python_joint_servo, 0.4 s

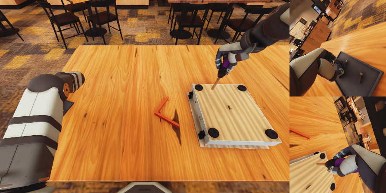R joints 153 46 52 97 69 -20 -64, 507 -284 269, -2 -17 -98, 94 34 -8, 25, tips 14 16 105, 18 52 106, 4 54 106, -11 46 102. L joints 104 8 -8 55 66 -63 77, 478 446 0, -4 7 -100, 81 -58 -7, 0, tips 15 -33 90, 16 -44 91, 5 -36 58, -8 -35 51. Torso joints 588. Base. Head 0 50. Camera 132 -1 557, 64 0 -77, 0 -100 0
right.servo_j([2.670, 0.801, 0.911, 1.702, 1.200, -0.355, -1.109])
right.gripper.move(0.025)
right.move_thumb(0.014, 0.016, 0.105)
right.move_index(0.018, 0.052, 0.106)
right.move_middle(0.004, 0.054, 0.106)
right.move_ring(-0.011, 0.046, 0.102)
left.servo_j([1.822, 0.133, -0.131, 0.962, 1.157, -1.105, 1.346])
left.gripper.move(0.000)
left.move_thumb(0.015, -0.033, 0.090)
left.move_index(0.016, -0.044, 0.091)
left.move_middle(0.005, -0.036, 0.058)
left.move_ring(-0.008, -0.035, 0.051)
torso.move(0.588)
base.move(0.000, 0.000, 0.000)
head.move(-0.001, 0.872)

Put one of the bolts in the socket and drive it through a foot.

right.servo_j([2.672, 0.799, 0.911, 1.699, 1.202, -0.357, -1.110])
right.gripper.move(0.010)
right.move_thumb(0.014, 0.038, 0.099)
right.move_index(0.017, 0.041, 0.102)
right.move_middle(0.004, 0.045, 0.102)
left.servo_j([1.841, 0.127, -0.143, 0.972, 1.162, -1.117, 1.333])
left.move_thumb(0.015, -0.035, 0.089)
left.move_index(0.016, -0.042, 0.091)
